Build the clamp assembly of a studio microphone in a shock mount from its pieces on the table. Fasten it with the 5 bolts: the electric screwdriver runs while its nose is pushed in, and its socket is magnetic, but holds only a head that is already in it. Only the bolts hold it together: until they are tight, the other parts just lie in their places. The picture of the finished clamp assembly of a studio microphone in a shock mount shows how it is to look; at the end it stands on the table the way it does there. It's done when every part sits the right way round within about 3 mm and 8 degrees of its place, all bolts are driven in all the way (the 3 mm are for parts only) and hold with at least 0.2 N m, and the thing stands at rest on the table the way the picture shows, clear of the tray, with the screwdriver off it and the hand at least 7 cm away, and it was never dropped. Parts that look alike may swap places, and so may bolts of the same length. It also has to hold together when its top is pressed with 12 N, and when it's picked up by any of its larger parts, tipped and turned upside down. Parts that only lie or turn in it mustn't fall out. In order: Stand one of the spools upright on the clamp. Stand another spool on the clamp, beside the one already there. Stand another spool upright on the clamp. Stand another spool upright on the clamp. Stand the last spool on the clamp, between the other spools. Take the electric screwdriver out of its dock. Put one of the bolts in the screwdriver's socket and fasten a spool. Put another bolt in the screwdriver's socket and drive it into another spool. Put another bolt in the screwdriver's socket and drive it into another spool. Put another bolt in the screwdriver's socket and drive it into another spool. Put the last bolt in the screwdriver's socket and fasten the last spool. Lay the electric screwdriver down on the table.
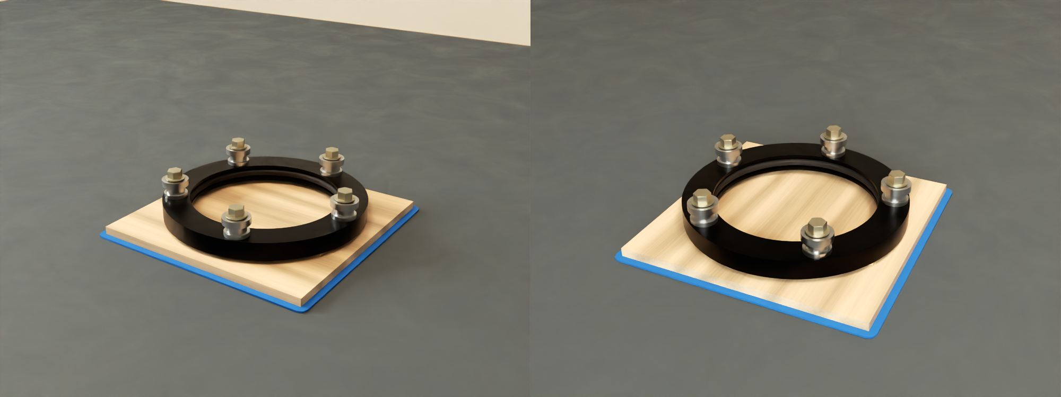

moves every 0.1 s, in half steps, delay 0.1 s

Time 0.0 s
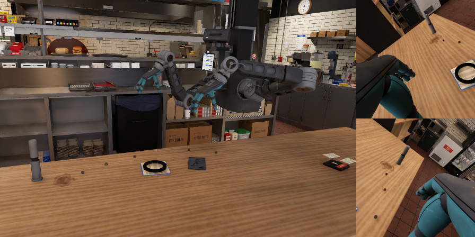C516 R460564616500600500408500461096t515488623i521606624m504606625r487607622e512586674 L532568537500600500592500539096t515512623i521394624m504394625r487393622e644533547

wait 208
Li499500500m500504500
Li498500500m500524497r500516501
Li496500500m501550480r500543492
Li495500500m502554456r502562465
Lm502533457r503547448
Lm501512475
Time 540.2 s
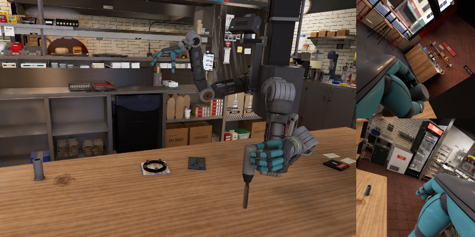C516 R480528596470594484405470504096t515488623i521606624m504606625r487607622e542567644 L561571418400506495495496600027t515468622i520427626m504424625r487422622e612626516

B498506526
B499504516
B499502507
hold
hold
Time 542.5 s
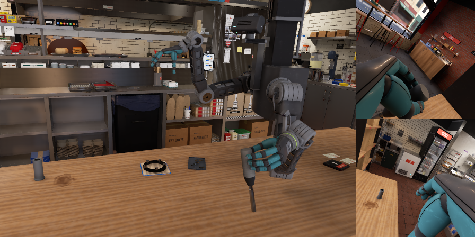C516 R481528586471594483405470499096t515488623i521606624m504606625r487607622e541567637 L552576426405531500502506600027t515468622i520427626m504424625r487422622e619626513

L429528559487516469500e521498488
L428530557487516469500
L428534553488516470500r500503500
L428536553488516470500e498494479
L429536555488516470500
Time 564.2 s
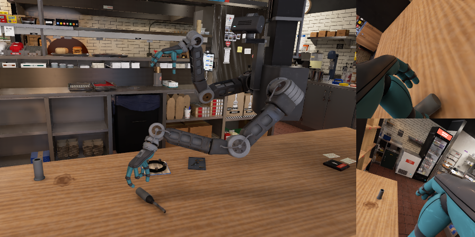C516 R481528586471594483405470499096t515488623i521606624m504606625r487607622e541567637 L464641496514598484577500564060t515490625i524416625m506415625r490460566e567603514

L500522500500496500500
L500522500500496500500
L500522500
L500520500
L500520500
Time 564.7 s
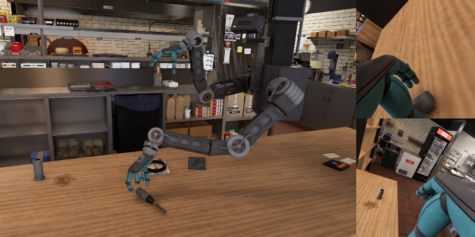C516 R481528586471594483405470499096t515488623i521606624m504606625r487607622e541567637 L464647496514598485575500566060t515490625i524416625m506415625r490460566e567604515

L500520500
L500516500
L498514501
L498510501
L498506501
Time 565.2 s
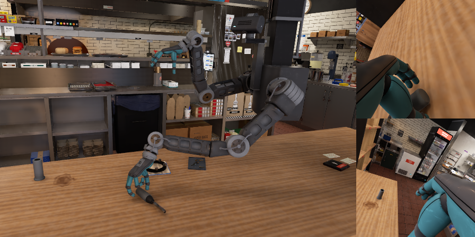C516 R481528586471594483405470499096t515488623i521606624m504606625r487607622e541567637 L464651496514598485575499566060t515490625i524416625m506415625r490460566e567604516

hold
hold
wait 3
Lt500489500i500511500m500511500
Lt500488500i500512500m500512500
Lt500489500i500512500m500512500
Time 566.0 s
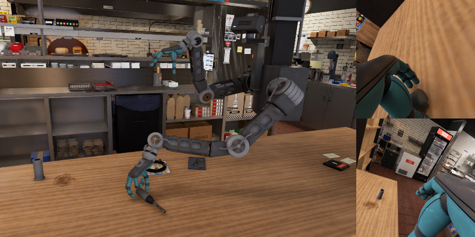C516 R481528586471594483405470499096t515488623i521606624m504606625r487607622e541567637 L463652496514598485575500566055t515488625i524418626m506418625r490460566e567604516

Lt500489500i500513500m500512500
Lt500490500i500512500m500512500
Li500506500m500499500
Lt501488497i499506498m500504498r500500499
Lt502473491i498511496m500511495r500500497
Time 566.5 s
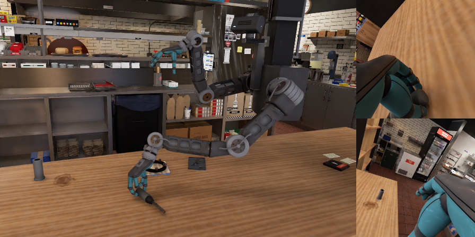C516 R481528586471594483405470499096t515488623i521606624m504606625r487607622e541567637 L463651496514598485575500566029t515477626i524433627m506432626r490460566e567604516

Lt504463484i497518493m499518492
Lt504465485i497519493r500500497
Lt504464485i497522493m499520492r500500497
Lr500500497
Lr500500497
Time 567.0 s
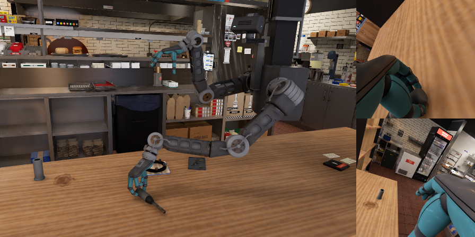C516 R481528586471594483405470499096t515488623i521606624m504606625r487607622e541567637 L463652496514598485575500566027t515474624i523433626m506432625r490460562e567604516

Lt505463485r500499497
hold
Lr500499497
L500496500501500502500r500499498
L500492500504500505500
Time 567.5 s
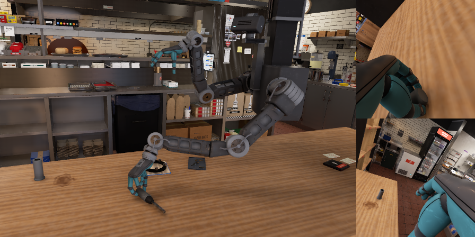C516 R481528586471594483405470499096t515488623i521606624m504606625r487607622e541567637 L463652496514598485575500566027t515475624i523433626m506433625r490459558e567604516

L498484501509500509500r500499499
L496476502512500512500r500499499
L496470502516500514500
L497462499519500515500
L498458496519500515500
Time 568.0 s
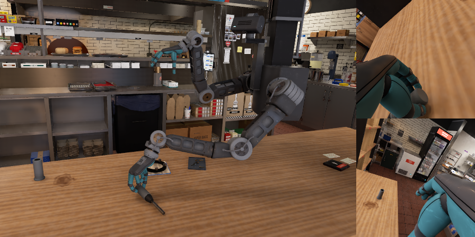C516 R481528586471594483405470499096t515488623i521606624m504606625r487607622e541567637 L463647497505600494575500566027t515475624i523433626m506433626r490457556e570606514

L501456497519500517500
L503452496522500518500
L505450493524500522500
L505446491525500524500
L507448492527500523500e524512486
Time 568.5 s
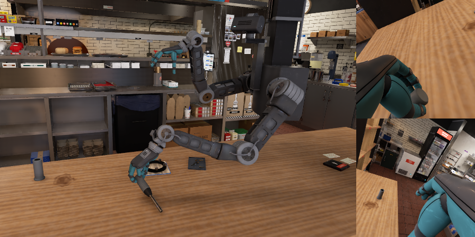C516 R481528586471594483405470499096t515488623i521606624m504606625r487607622e541567637 L463635497487598514575500566027t515475624i523433626m506433626r490457556e576610511

L509450491527500523500t504463485
L514454487527500524500
L515456486527500524500
L515456481527500523500
L516458479527500523500
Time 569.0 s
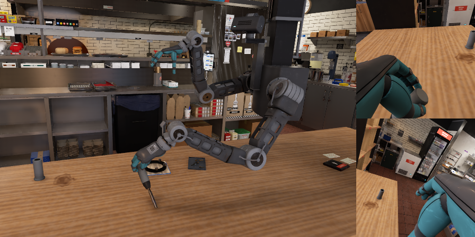C516 R481528586471594483405470499096t515488623i521606624m504606625r487607622e541567637 L465621495466586538575500566027t515475624i523433626m506433626r490457556e583614509

L520464477527500524500
L524468477527500524500
L524474477527500523500
L523476473527500523500
L523476469527500524500
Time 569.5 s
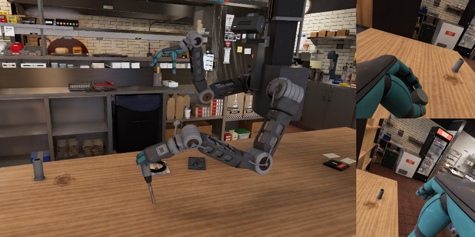C516 R481528586471594483405470499096t515488623i521606624m504606625r487607622e541567637 L470611490449564558575500566027t514475624i523434626m506433626r490457556e590618509

L525482468527500524500
L525488470527500523500
L526492472527500523500
L524494473524500522500e521508506
L519498480519500515500t506463485e523506493
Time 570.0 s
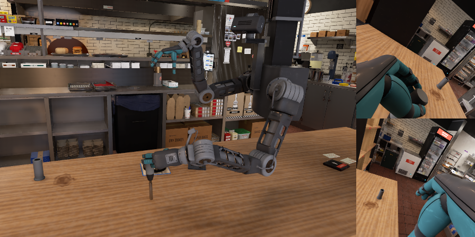C516 R481528586471594483405470499096t515488623i521606624m504606625r487607622e541567637 L476606482438534571575500566027t514475624i523434626m506433626r490457556e596621512

L513496485512500510500e519504489
L505498491507500505500
L501498497
Lm499519491
L500498500
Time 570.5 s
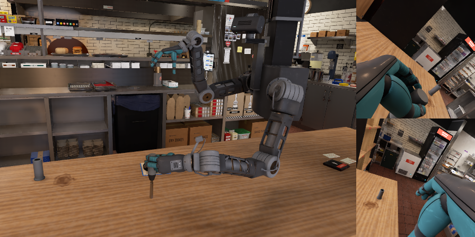C516 R481528586471594483405470499096t515488623i521606624m504606625r487607622e541567637 L479605479435521574575500566027t514475624i523434626m506433626r490457556e599622510

hold
hold
hold
hold
hold
hold
hold
hold
hold
hold
hold
Lt505463485
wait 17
Lt504463485
hold
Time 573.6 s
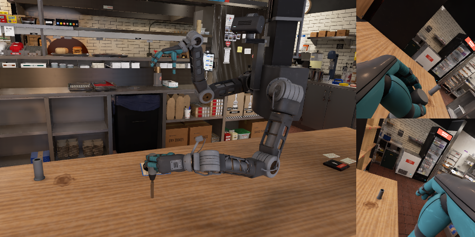C516 R481528586471594483405470499096t515488623i521606624m504606625r487607622e541567637 L480605479436521573575500566027t515475624i523434626m506433625r490457556e599622510

hold
Lt505463485
hold
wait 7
Le514498482
Le534492455
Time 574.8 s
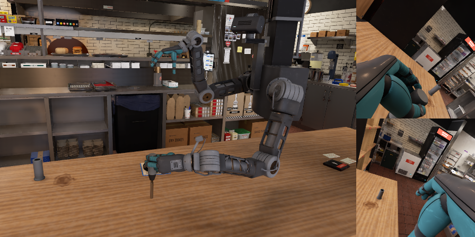C516 R481528586471594483405470499096t515488623i521606624m504606625r487607622e541567637 L480605479436521573575500566027t514475624i523434626m506433625r490457556e599622510

Le545486436
Le546480431
Le544474430
Le539466430
Lt506463485e536460432
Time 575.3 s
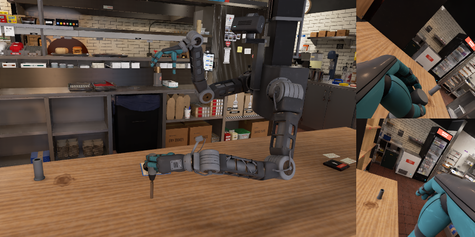C516 R481528586471594483405470499096t515488623i521606624m504606625r487607622e541567637 L480605479436521573575500566027t514475624i523434626m506433625r490457556e610618494

Le529454432
Le525450437
Li498521492m499518492e519448439
Le515446444
Lm500518492e510444448
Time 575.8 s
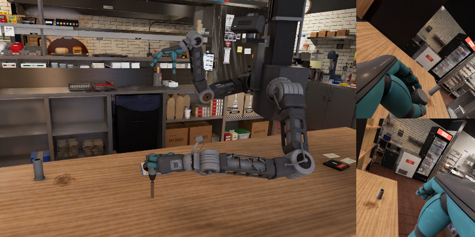C516 R481528586471594483405470499096t515488623i521606624m504606625r487607622e541567637 L480605479435521573575500566027t515475625i523434626m505433625r490457556e617605476

Lt505463485e506446457
Le503458470
Li497520493
hold
hold
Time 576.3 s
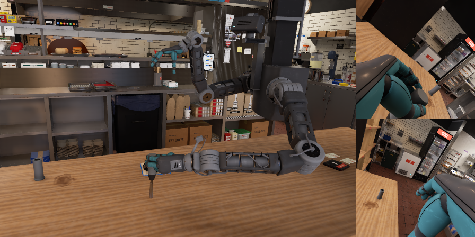C516 R481528586471594483405470499096t515488623i521606624m504606625r487607622e541567637 L480605479435521573575500566027t515476625i524434626m506433625r490457556e619594467

hold
hold
hold
L499498503
L502498508500504500500
L505496515500510500500
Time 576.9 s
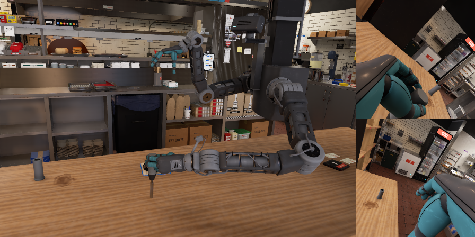C516 R481528586471594483405470499096t515488623i521606624m504606625r487607622e541567637 L480605479436521574575500566027t515476625i523434626m506433625r490457556e619594467

L512494530500518500500
L521490543500524500500
L526488554500530500500e503512510
L529486559500534500500
L525484561500536500500
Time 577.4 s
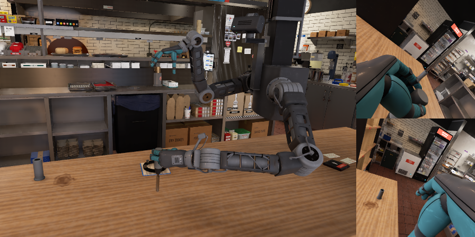C516 R481528586471594483405470499096t515488623i521606624m504606625r487607622e541567637 L485603491453521586588500548027t515476625i523434626m506433625r490457556e619597470

L523482562500536500500
L525482566500536500500
L526486567500534500500e484498499
L524488559500530500500t506463485
L520488546500526500500
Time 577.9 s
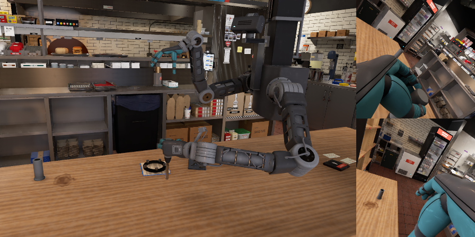C516 R481528586471594483405470499096t515488623i521606624m504606625r487607622e541567637 L494599510485522596599500515027t515476625i523434626m506433625r490457556e615598471

L513490531500520500500
L508494521500512500500
L504496509500506500500
hold
hold
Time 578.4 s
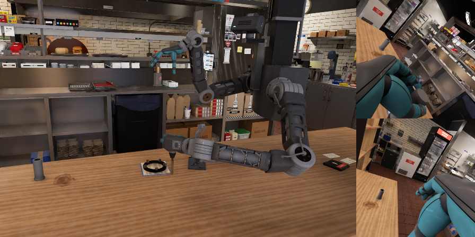C516 R481528586471594483405470499096t515488623i521606624m504606625r487607622e541567637 L497597515495522598600500505027t515476625i523434626m506434625r490457556e613599471

hold
hold
B500501502
B498505514
B496512532
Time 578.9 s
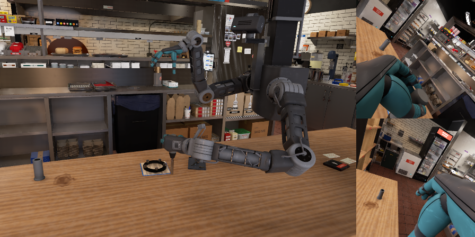C516 R481528585471594482405470498096t515488623i521606624m504606625r487607622e541567637 L497597514495522598600500505027t515476625i523434626m506434625r490457556e613599471

B495517546
B494519550
B495517543
B497511528
hold
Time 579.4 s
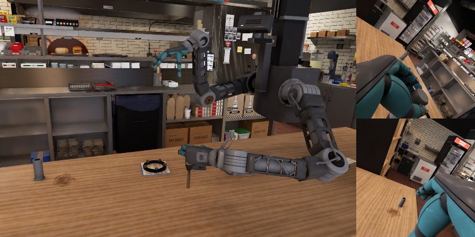C516 R489528553474594478406470483096t515488623i521606624m504606625r487607622e539567615 L516597485479522595598499521027t515476625i523434626m506434625r490457556e636599462

Lt505463485
hold
hold
hold
hold
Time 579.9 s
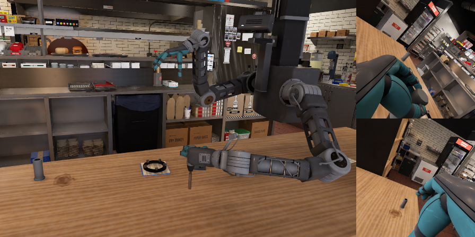C516 R489528552474594478406470482096t515488623i521606624m504606625r487607622e539567613 L517597485479522595598500522027t515476625i523434626m506434625r490457556e638599461

hold
hold
hold
hold
hold
hold
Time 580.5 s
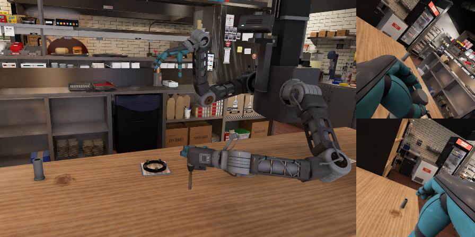C516 R489528552474594478406470482096t515488623i521606624m504606625r487607622e539567612 L517597485479522595598500522027t515476625i523434626m506434625r490457556e639599461

R502500499501498502500 L501498502500502500500
R505502497503496505500e495502513 L505496506500506500500
R513506494505490511500e491506527 L511492514500512500500
R521510492507484514500e488510535 L518488523500520500500
R526514490507480519500e487514542 L525488528500528500500
R531516485509478522500e486514549 L528488531500532500500
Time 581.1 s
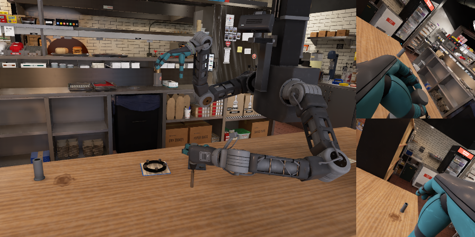C516 R492529551469593479410464474096t515488623i521606624m504606625r487607622e537569617 L520596488488522597599499513027t515476625i523434626m506434625r490457556e637598461

R533520486511476523500e488512553 L534494533502532499500
R534524488511476523500e489512554 L536502534500534500500
R533528486511476523500e491510555 L539508534500534500500
R532530482511474523500e490504554 L538514533500534500500
R531530481510474524500e490500554 L536520534500534500500
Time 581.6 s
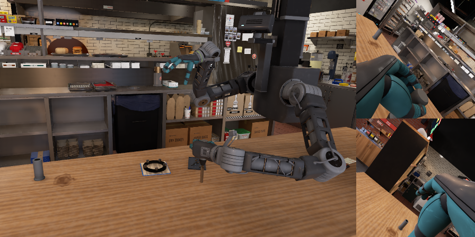C516 R500535547453586480428449452096t515488623i521606624m504606625r487607622e534572631 L530595497518522596598499482027t515476625i523434626m506434625r490457556e633598461

R531536481510476524500e496506546 L534526534500534500500
R532536482511476523500e506524530 L534526533500532500500
R532536482511476523500 L532528529500528500500
R532538482510476524500 L525526524500522500500
R532540484511474523500 L517520516500514500500
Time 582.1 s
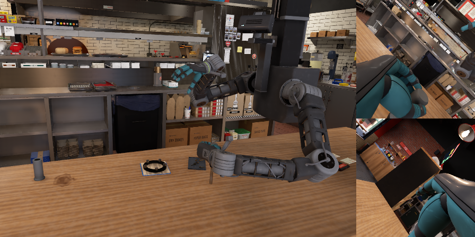C516 R508544542439575476455442432096t515488623i521606624m504606625r487607622e534576642 L541602506545522587589499454027t515476625i523434626m506434625r490457556e629600463

R532538484511474523500 L507510510500508500500
R532538484510476522500
R532540484509476522500
R532540484510476524500
R532540484511476523500 L500500500t504463485
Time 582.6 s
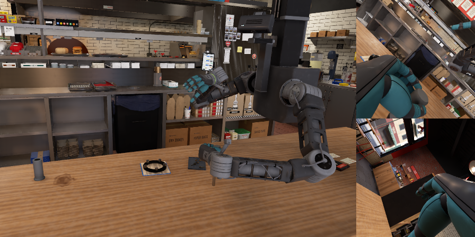C516 R517554537430563468486443419096t515488623i521606624m504606625r487607622e536581650 L543605508551522583585500447027t515476625i523434626m506434625r490457556e628601464

R530544483511476523500
R527548482511476523500
R530552483511474523500
R532552484510474524500 Lt506463485
R532552484510476524500
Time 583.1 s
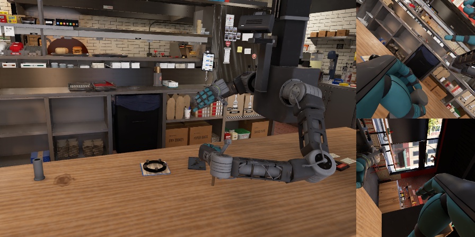C516 R525566532425550457517453414096t515488623i521606624m504606625r487607622e538584657 L544605508551522583585500448027t514475624i523434626m506433625r490457556e628601464

R532552482511476523500
R532552482511476523500
R530552483511476523500
R528554484511476523500
R528552484511476523500
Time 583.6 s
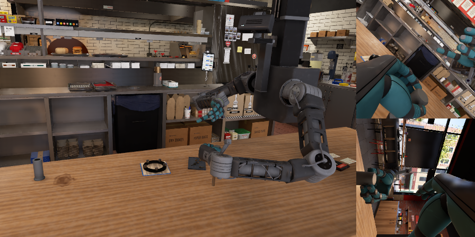C516 R534580527426538445546469417096t515488623i521606624m504606625r487607622e539584661 L544605508551522583585500448027t515475625i523434626m506434625r490457556e628601464

R525554483511476523500
R526556485511474523500
R529560486511474523500
R529562486511476523500
R526564485512476525500
